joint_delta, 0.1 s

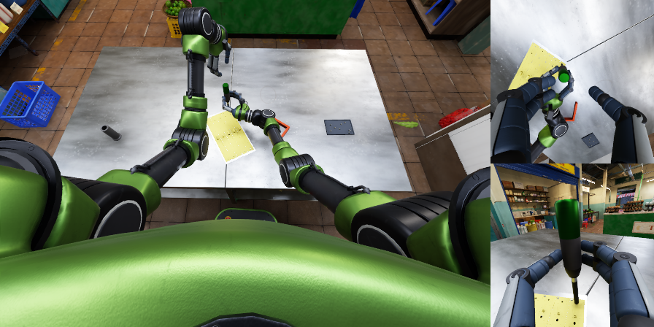R joints -17 28 44 100 -66 -22, 711 128 890, 76 65 3, 65 -76 0, 23, tips 0 -21 144, 12 19 145, -12 19 145. L joints -5 38 92 16 -85 159, 725 138 1051, 16 -1 -99, 86 -49 14, 50, tips 0 34 145, 12 -33 147, -12 -33 147. Torso joints 597. Base. Camera 91 4 1576, 36 2 -93, 6 -100 0

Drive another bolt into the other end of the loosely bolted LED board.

R500502493503499494485t500518493i500486494m500486494 L500500500500500500499t500500500i500500500m500501500 B500500500
